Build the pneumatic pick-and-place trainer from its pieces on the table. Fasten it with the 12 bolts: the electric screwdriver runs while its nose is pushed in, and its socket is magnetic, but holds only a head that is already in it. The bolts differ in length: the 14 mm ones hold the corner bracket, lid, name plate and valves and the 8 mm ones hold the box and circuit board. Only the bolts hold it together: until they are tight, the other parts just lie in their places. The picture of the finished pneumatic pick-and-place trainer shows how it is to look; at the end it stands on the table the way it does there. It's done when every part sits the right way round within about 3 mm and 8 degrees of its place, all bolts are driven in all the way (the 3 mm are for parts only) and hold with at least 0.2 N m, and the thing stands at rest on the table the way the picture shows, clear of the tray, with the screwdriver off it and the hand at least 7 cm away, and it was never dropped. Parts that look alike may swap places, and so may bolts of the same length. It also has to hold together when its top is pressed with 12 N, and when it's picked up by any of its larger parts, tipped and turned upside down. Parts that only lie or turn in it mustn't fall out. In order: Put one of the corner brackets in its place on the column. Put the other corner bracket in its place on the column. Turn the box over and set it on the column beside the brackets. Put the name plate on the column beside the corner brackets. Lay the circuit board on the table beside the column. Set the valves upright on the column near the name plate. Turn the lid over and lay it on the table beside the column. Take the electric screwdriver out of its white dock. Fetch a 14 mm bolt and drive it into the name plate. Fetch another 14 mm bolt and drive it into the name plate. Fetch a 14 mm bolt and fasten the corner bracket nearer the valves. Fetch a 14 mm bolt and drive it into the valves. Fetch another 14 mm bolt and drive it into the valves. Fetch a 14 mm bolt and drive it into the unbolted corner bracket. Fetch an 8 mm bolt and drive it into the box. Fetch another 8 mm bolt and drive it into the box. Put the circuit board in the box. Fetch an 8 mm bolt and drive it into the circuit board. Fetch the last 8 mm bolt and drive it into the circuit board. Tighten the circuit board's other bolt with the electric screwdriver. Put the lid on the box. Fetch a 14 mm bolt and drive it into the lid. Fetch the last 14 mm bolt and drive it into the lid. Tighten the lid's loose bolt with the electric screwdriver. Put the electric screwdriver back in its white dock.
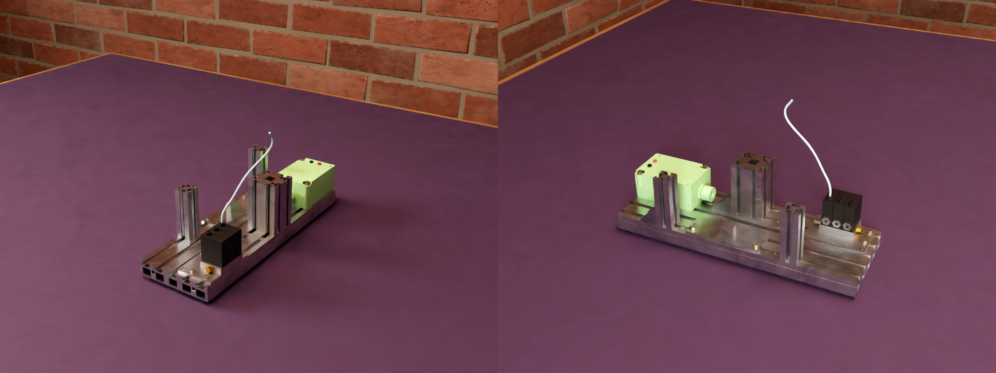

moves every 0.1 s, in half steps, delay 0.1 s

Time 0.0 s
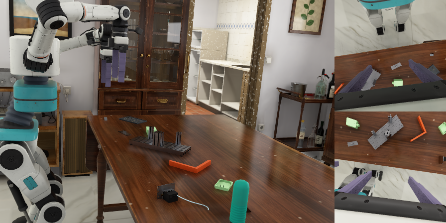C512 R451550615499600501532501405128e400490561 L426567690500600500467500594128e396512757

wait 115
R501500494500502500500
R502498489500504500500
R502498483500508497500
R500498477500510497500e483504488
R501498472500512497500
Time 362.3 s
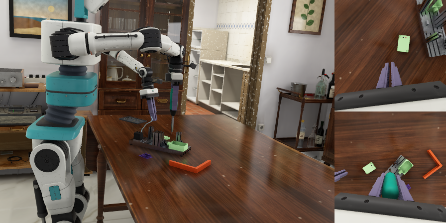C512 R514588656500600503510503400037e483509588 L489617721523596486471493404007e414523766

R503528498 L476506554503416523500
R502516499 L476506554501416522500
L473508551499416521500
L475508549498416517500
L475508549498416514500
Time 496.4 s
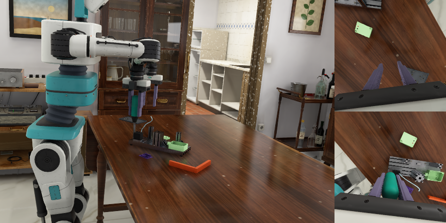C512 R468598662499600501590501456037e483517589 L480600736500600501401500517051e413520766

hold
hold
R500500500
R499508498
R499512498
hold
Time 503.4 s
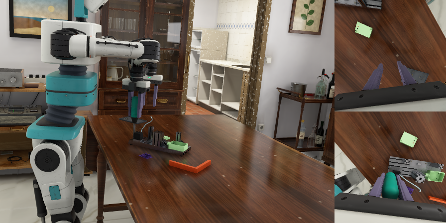C512 R468599662500600501590501457037e483517589 L480599736500600501401500517051e413520766

R503434498500502500500 L523490457500482500500
R508416494500504500500 L531490439500474500497e556500485
R512406489500506500500 L540494424500468500500
R515400486500506500500 L549496415500464500493
R518400484500508500500 L550498414500462500500
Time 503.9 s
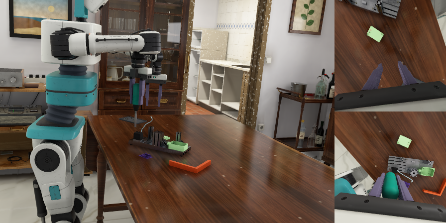C512 R469581660499600501589501454037e483508586 L487597722500600501400500497054e425521763

R525406476498512501500 L549500415499462498500
R538414464498518501500 L547502414499462498500
R551430454500524500500 L549502412499462498500
R559448442500530500500 L549500412499464498500
R568464434499532498500 L547500414500464500500
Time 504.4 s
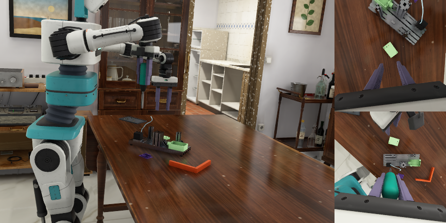C512 R478557652499600501581501442037e483496577 L501597698499600500408499462047e447525750

R572476433499534498500 L547500414502462499503e564500432
R574486432500536500500 L547500414500462497497
R575494430500536500500 L549500415499462498500
R575500430499536498500 L549504415499464498500
R572504430499536498500 L546512415500464497507
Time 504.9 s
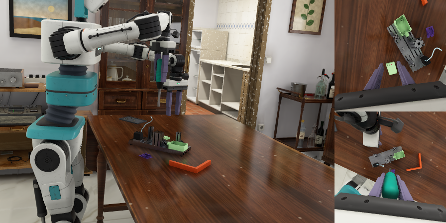C512 R497551633500600502558502418037e482495560 L514597674499600500427499431047e465526730

R571510431500534500500 L544524419500464497500
R569518432500534500500 L543540425499468498500
R566532435499532498500 L534554439499474498500
R562546440499530498500 L523560460500482497500
R554560449500526500500 L513554480500490497503
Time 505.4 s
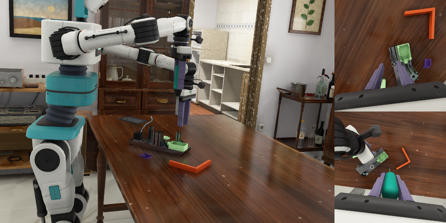C512 R517556614500600501528501404037e481500549 L526605653498600500452499412044e473530706

R547572459500522500500e501530484 L507540492
R536578468499518498500 L503522498499498498496
R523576477499512498500 L502508499
R515560486499508498500 L500502500
R508538491 L500500500500502500506
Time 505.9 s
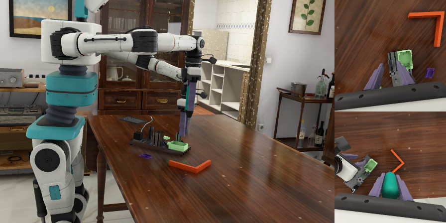C512 R529578603500600501509501400037e481510545 L528614650499600500457500410047e473535700

R505518496 L498500501
L498500501500500500500
R498498501
L500500500
hold
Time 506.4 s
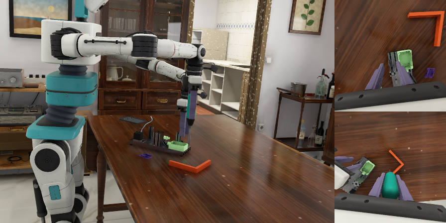C512 R530582603500600500508500400037e481512545 L528615650499600500456500410043e473535700

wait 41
L500500500500500500496
L498506501
L497514500500500500488
L497528500
L497538500
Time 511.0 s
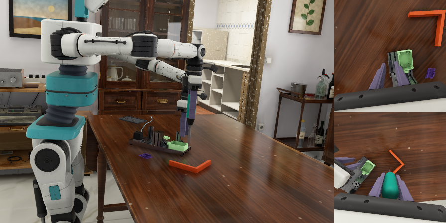C512 R530582603500600500508500400037e481512545 L527616650499600500456499410031e473536700

L497538500
L498532501
L500524500
L500518500
L500510500
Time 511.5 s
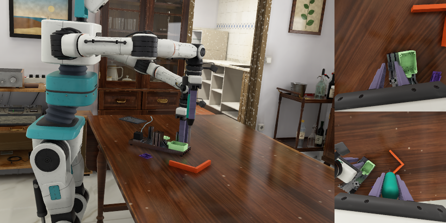C512 R530582603500600500508500400037e481512545 L527625650499600500456500410031e472540698

L500504500
hold
L500500500500500500470
hold
hold
hold
